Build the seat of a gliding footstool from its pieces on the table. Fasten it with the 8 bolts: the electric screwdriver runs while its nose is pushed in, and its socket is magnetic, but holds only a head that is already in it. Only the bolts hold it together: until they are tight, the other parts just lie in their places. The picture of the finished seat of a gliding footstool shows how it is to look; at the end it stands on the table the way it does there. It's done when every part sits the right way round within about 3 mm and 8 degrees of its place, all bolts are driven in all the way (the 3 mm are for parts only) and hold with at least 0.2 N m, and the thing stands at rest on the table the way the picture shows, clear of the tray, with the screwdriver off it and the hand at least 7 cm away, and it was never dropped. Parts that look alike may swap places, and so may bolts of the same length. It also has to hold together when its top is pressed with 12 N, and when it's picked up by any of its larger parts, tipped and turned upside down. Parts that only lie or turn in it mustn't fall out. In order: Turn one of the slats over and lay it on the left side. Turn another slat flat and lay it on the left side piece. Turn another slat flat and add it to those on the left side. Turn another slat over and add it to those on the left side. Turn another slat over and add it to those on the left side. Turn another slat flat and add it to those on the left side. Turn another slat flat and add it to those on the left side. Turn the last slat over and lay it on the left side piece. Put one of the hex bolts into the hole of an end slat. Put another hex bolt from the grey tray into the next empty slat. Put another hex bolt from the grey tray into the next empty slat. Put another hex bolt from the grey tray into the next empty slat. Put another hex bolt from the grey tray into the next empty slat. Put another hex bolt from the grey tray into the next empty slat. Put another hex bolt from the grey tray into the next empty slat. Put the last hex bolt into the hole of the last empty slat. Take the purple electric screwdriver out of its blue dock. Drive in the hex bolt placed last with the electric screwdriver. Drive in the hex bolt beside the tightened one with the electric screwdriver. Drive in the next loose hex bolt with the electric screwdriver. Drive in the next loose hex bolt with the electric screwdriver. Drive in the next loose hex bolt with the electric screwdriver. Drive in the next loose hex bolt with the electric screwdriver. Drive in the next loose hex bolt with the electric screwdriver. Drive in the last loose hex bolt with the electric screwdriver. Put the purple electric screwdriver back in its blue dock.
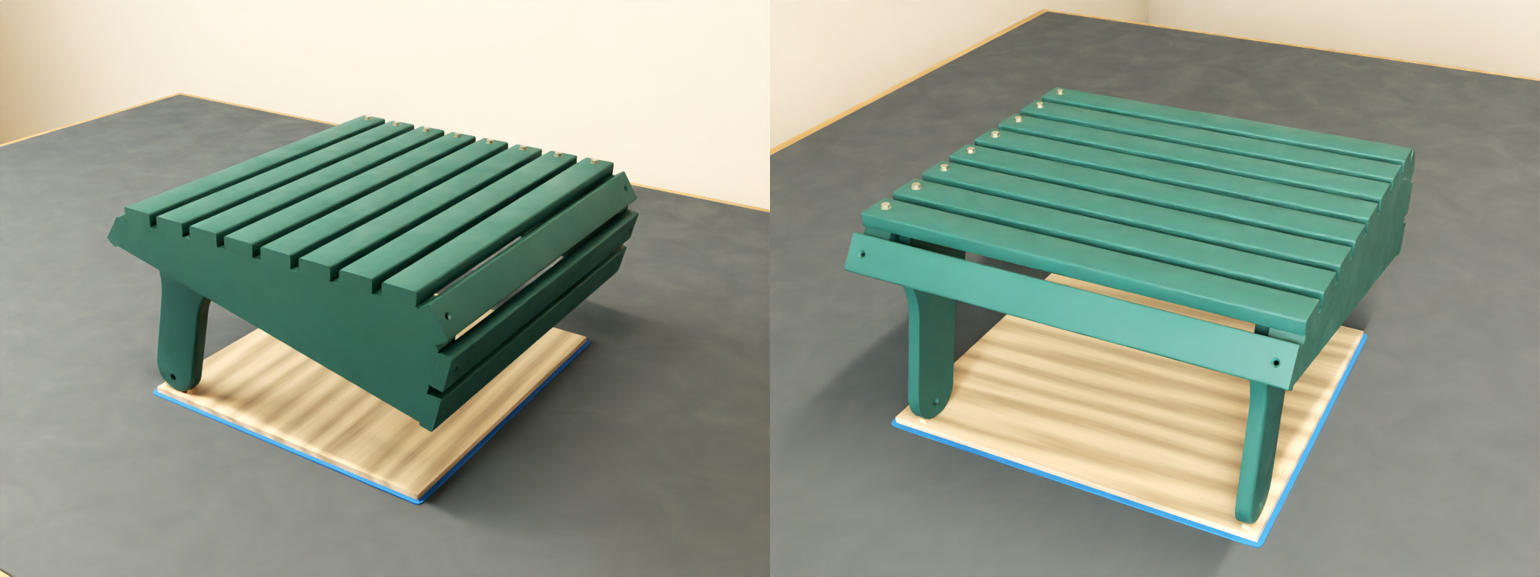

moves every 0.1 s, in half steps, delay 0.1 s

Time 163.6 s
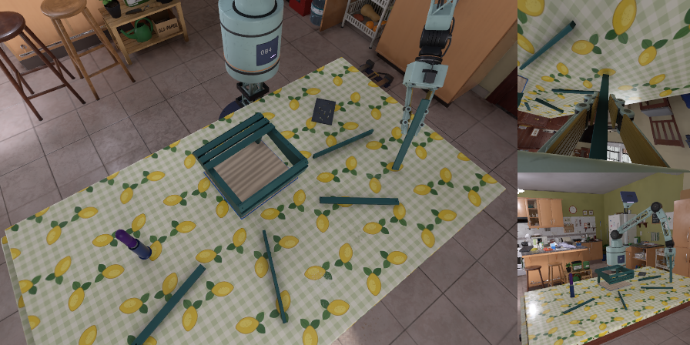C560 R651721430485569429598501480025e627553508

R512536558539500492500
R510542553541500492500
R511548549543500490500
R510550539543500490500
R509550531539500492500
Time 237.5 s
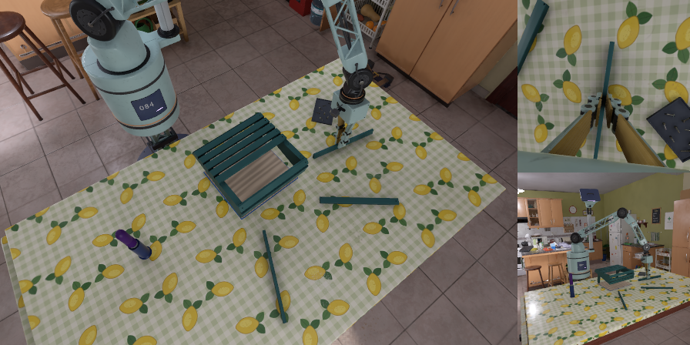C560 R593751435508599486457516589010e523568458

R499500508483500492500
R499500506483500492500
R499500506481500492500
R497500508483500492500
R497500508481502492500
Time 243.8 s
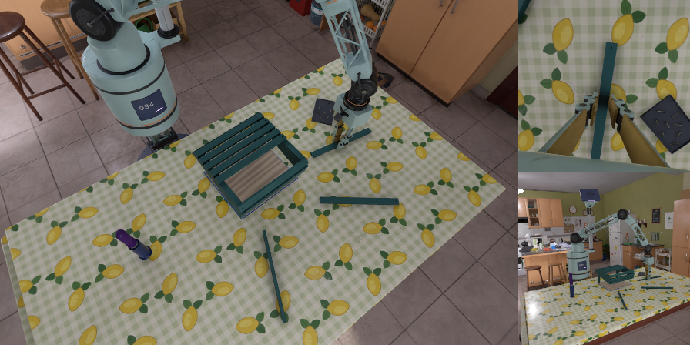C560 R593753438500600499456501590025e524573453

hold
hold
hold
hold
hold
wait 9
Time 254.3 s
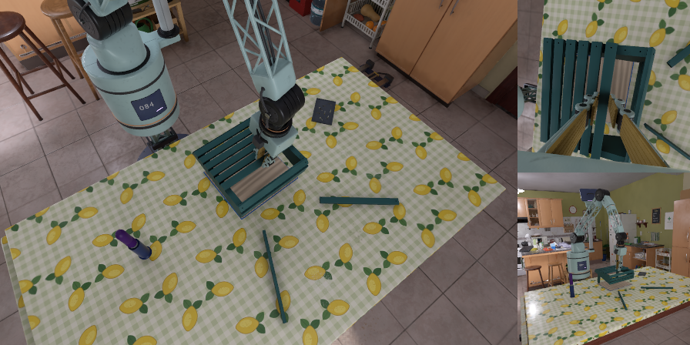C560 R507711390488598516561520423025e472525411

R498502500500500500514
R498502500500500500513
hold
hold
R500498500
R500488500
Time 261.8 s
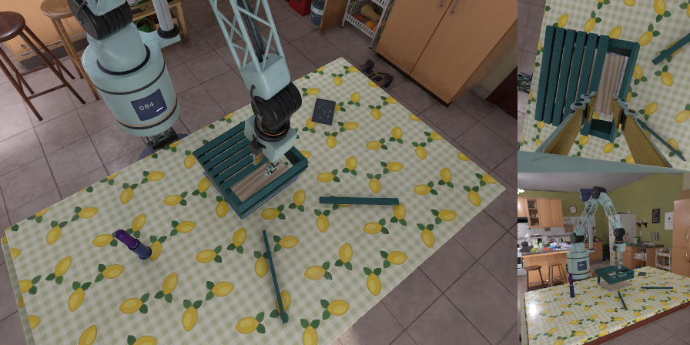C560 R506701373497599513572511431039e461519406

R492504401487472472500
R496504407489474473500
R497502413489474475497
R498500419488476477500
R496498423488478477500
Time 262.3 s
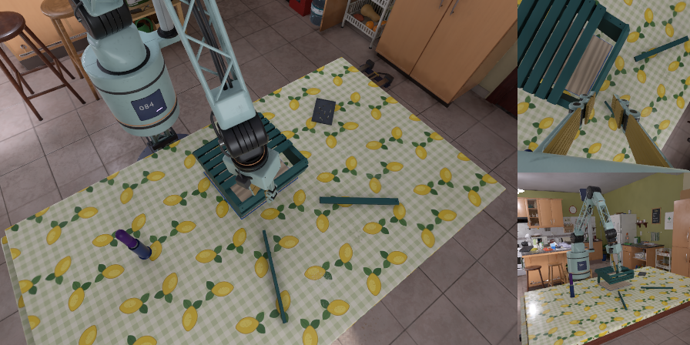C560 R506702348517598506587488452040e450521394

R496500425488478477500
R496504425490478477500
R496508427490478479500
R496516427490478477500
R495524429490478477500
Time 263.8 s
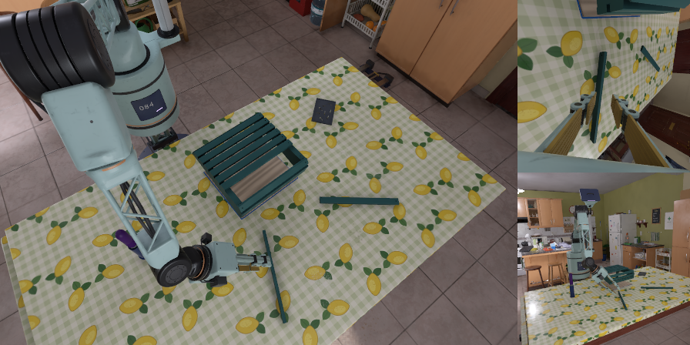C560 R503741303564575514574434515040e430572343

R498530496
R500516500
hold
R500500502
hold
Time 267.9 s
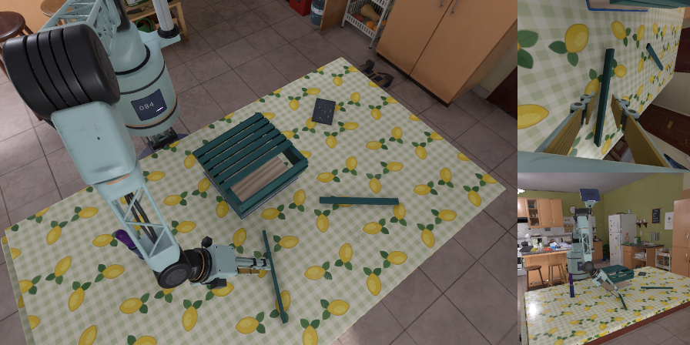C560 R503745303564576513574435515040e430575342

R518494502495500528500
R524492504492502535500
R528492505492500539500
R526494505492500537500
R522496500492500535500
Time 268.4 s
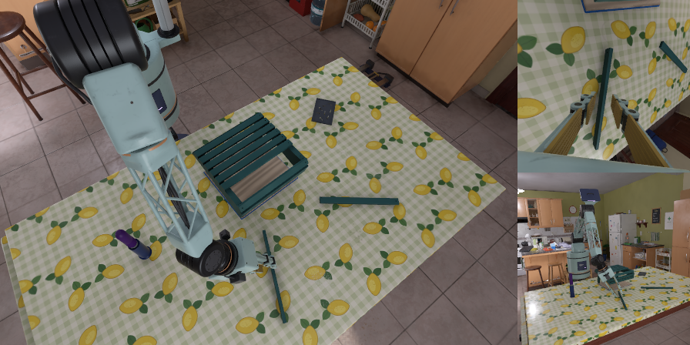C560 R509743304541591509589458518040e445566353

R522498502492500533500
R522500504490500533500
R518506504490500533500
R514512501490500533500
R510520501492500533500
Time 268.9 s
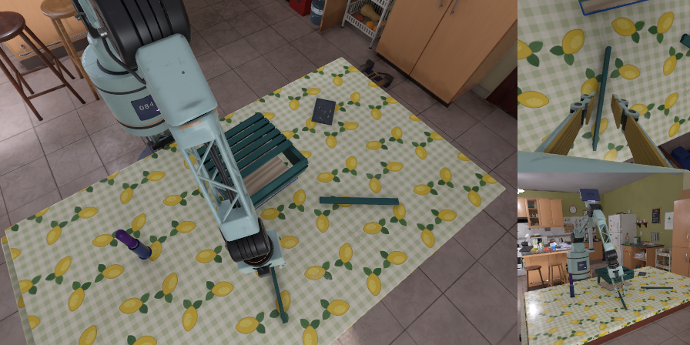C560 R513744305514599503597486521040e461566362

R506528501493502527500
R502532498494502519500
R500530498495500510500
R500520500
R498510502
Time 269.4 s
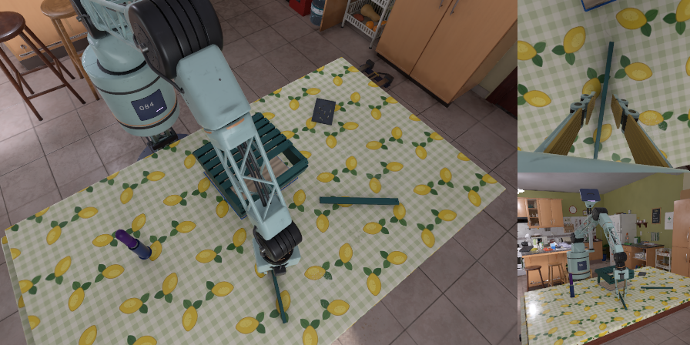C560 R514750305500600500598500520040e469574364

R500506502
R500504500
R500502500500500502460
hold
R500500500500500500500
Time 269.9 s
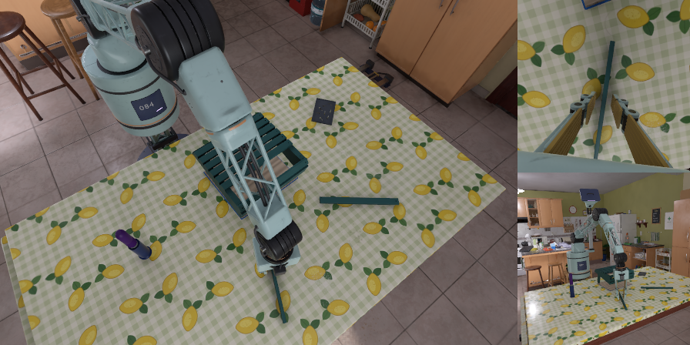C560 R514751305499600500598501520037e470575364

hold
hold
hold
hold
hold
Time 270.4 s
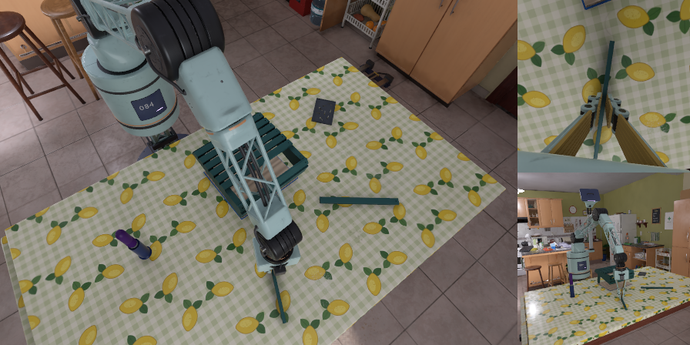C560 R514751305499600500598501520010e470575364

hold
hold
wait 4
R502500500500500504500
R506500501497500514500
R510498503496500524500
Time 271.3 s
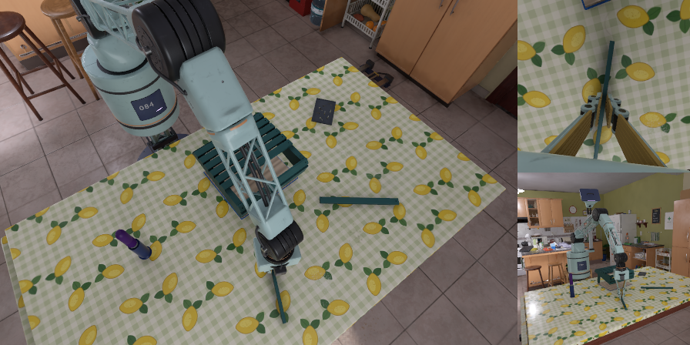C560 R515751305496600499598504520010e471576365

R512500503492498533500
R510500501490498537500
R512502501490500539500
R512502501490500539500
R510504501490498539500
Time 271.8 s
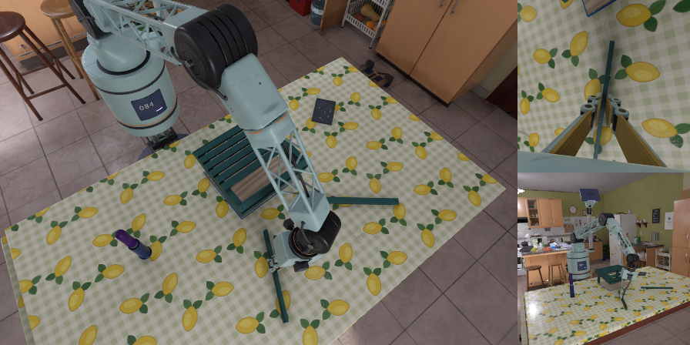C560 R518751305466594494592535519010e487590372

R510504503490498535500
R508504501491498529500
R506504499494498521514
R502502500497498512506
R500500500498500504500
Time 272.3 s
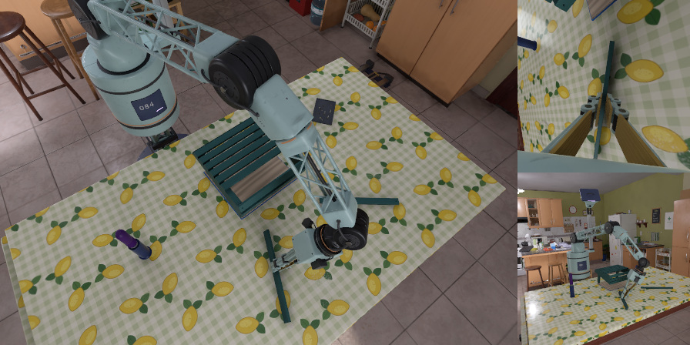C560 R519751306446584489582555518019e496607376

hold
R500500500498500498505
R496498500501500490500
R496494500504498480510
R496496500507500471500
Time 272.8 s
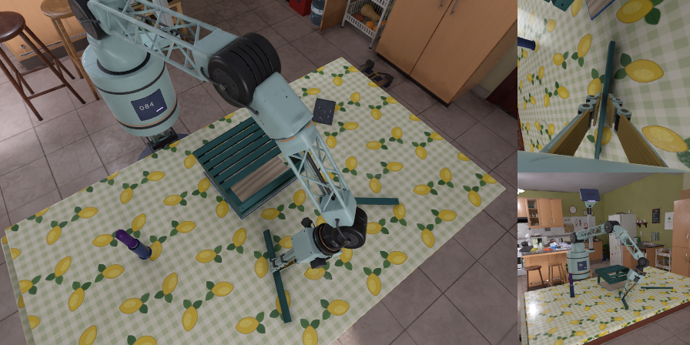C560 R519751305452587489585549518026e494601376

R498500502508500467505
R498500500508500465500
R498500500510502465507
R498502498510502465500
R496502498510500465505
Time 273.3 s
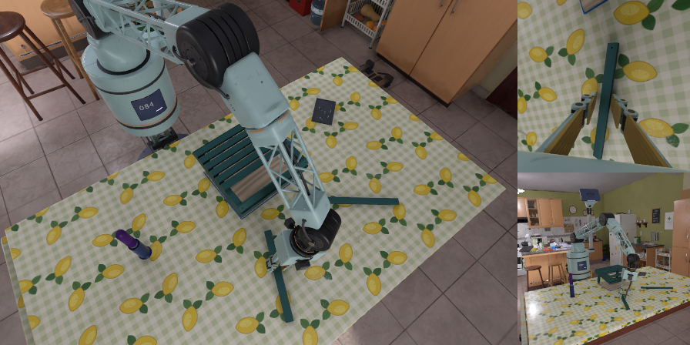C560 R518752305479598495596522520038e482583370

R496502500510500465500
R498502498507502469500
hold
R500500500503500492500
R500500500
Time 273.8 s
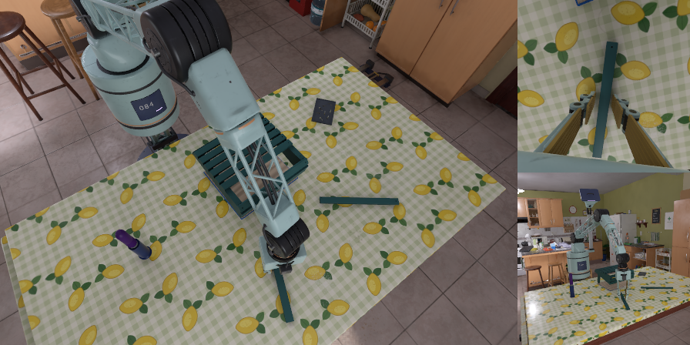C560 R518753305498600498598502520042e473577365

hold
hold
hold
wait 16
R502502500
R504502500500498500500
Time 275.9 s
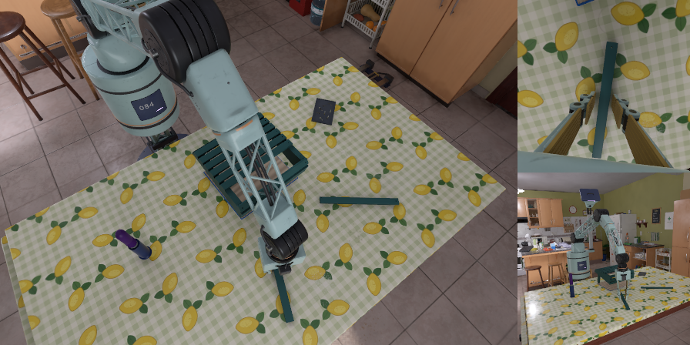C560 R518753305499600499598501521042e472577365

hold
hold
R500500500500500500460
R500500500500500500460
R500500500500500500460
hold
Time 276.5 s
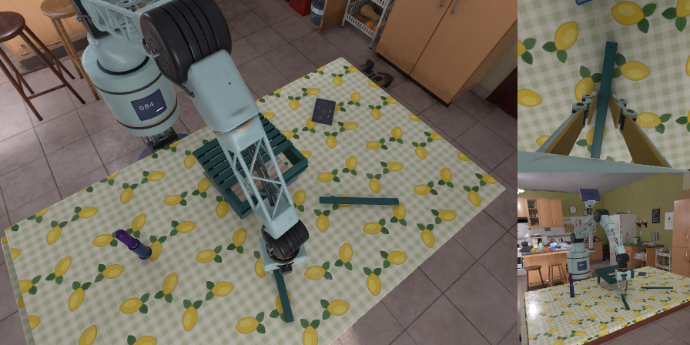C560 R518753305499600499598501521026e472577365

hold
hold
hold
hold
hold
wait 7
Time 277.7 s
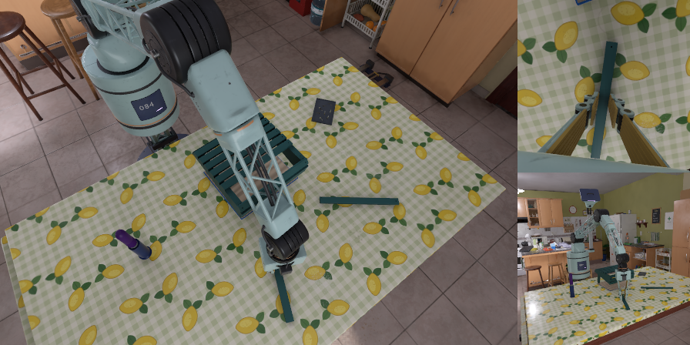C560 R519753305499600499598501521025e472577365

hold
hold
hold
hold
hold
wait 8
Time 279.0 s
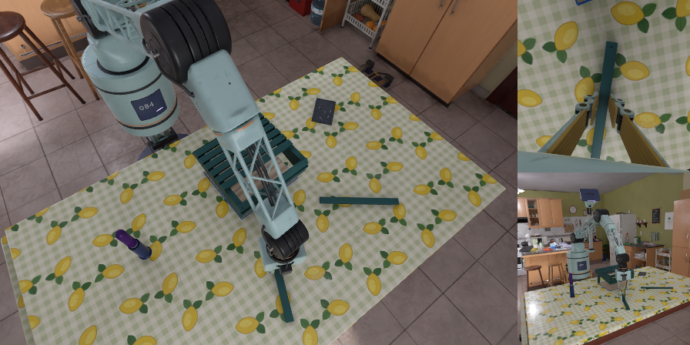C560 R518753305499600499598501521025e472577365

hold
hold
hold
hold
hold
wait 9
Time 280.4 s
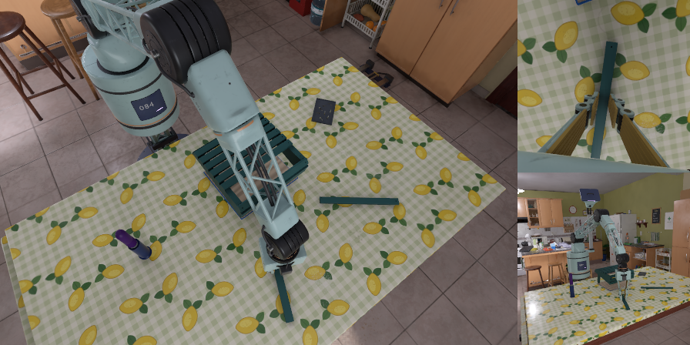C560 R519753305499600499598501521025e472577365

hold
hold
hold
hold
hold
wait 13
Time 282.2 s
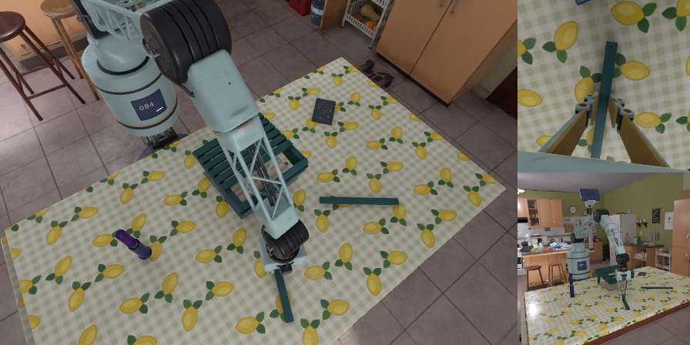C560 R518753305499600499598501521025e472577365

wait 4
R498488500
R498470500
R498444504502504500500
R497424508502508502500
R499408514502516504500
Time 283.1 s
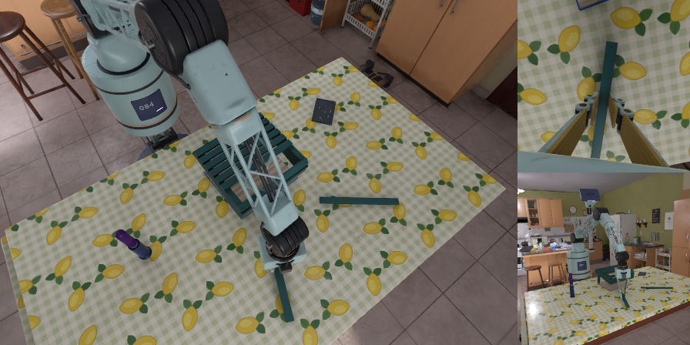C560 R518744306500600499598501519025e470568368

R502398516501524506500
R502392520501532508500
R501392524501534508500
R500400538503536508500
R498408554503536508500
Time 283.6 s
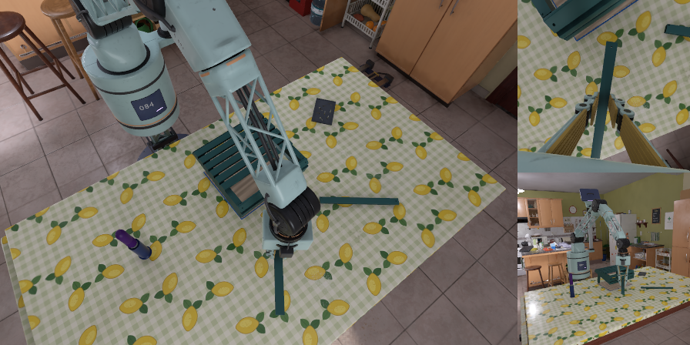C560 R518716312496600499600504493025e466548379

R496428572503536508500
R495446588505536509500
R496468598507536509500
R495484606507538509500
R497494608507538509500
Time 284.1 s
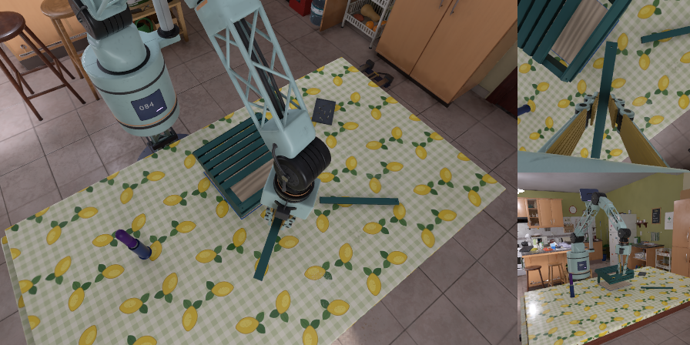C560 R516701334490599503591510460025e466533393

R494500610507536507500
R493500610507536507500
R488500613510536505500
R488498611510534505500
R489500607510530505500
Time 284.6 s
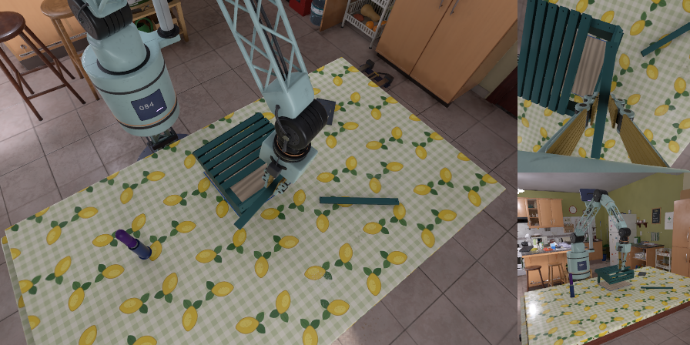C560 R514701364488599510571516432025e468525406

R491512590508522503500
R493526568506512503500
R498534540
R501534514
R500522502
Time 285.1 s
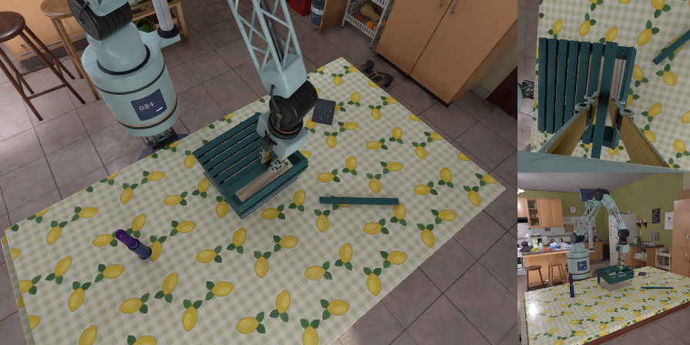C560 R512706383487598514561519423025e472525410

R500508500
hold
hold
hold
hold
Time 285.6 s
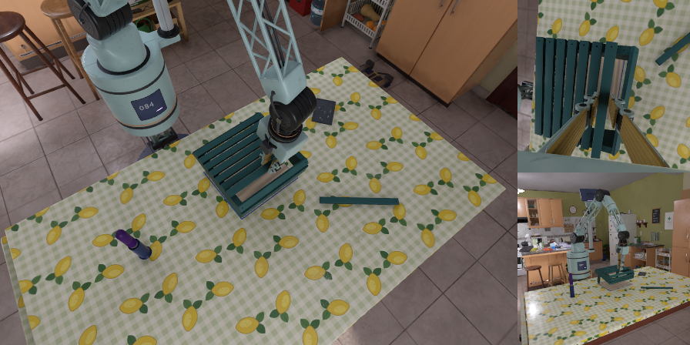C560 R512708383487598515561520423025e472526409

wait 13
R500500500
R500508500
R502516500
R502518500
R502512502
R500504502
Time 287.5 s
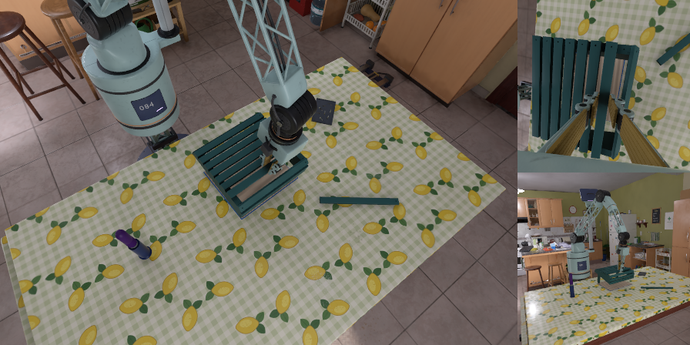C560 R512711383487598515561520423025e474528408

hold
R498504504
hold
R495502506
hold
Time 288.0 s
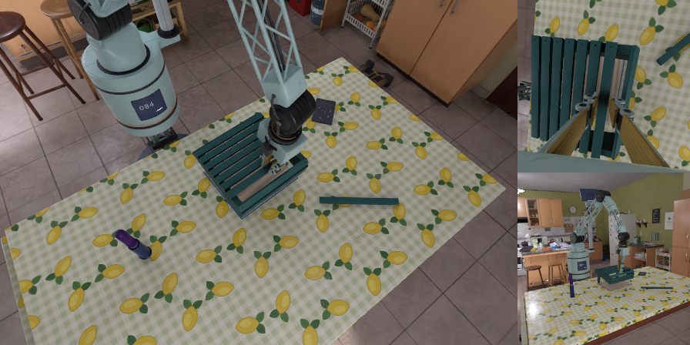C560 R512711383487598515561519423025e474528409

hold
hold
hold
hold
hold
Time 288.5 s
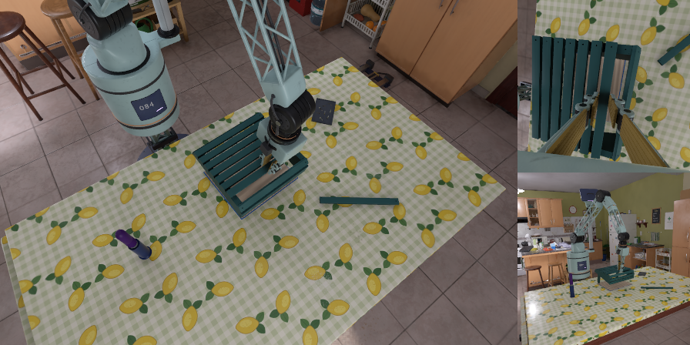C560 R512711384487598515561520423025e474528409

hold
hold
hold
hold
hold
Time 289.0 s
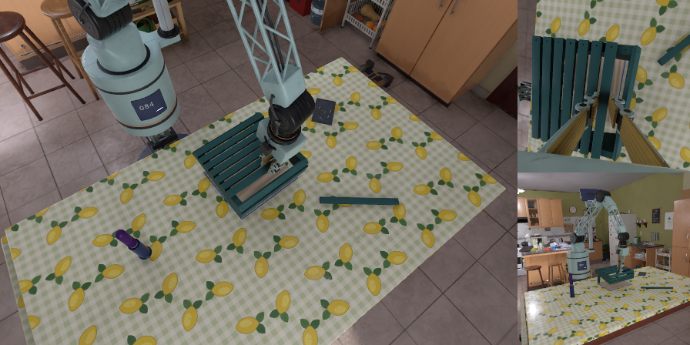C560 R512711383487598515561520423025e474528408

hold
hold
hold
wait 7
R500502500500500500515
R498502500500500500513
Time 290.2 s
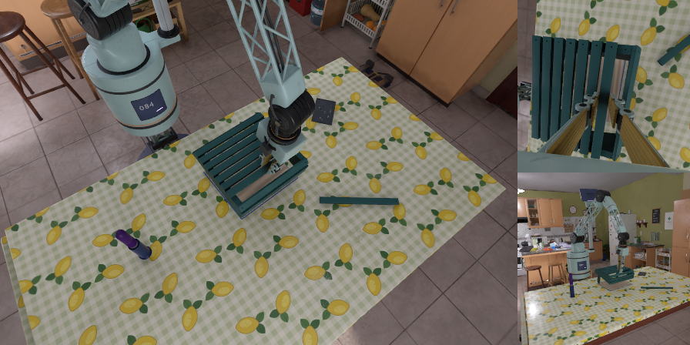C560 R512711384488598515561520423029e474528408

hold
R500500500
R500498500
R502490502
R502482504
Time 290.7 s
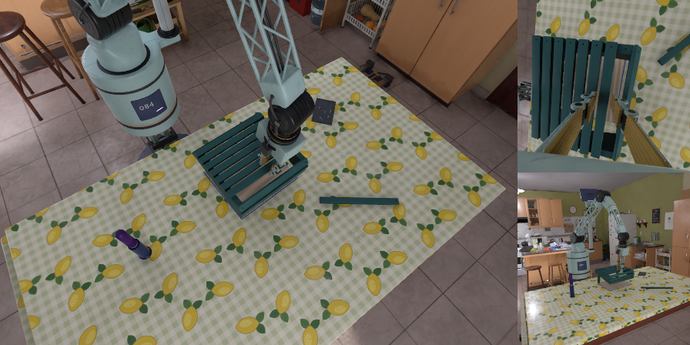C560 R512711384488598515561520423039e473527409

R500486502
hold
hold
hold
hold
hold
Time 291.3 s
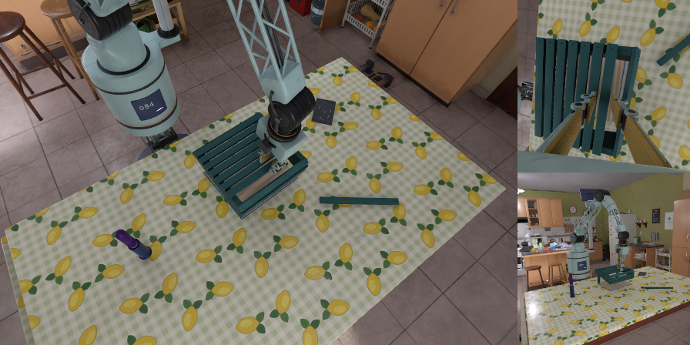C560 R512709384487598515561520423039e473526409

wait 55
R502490500
R502474502
R522464498502494498500
R553466491507486493500
R574478488512474485500
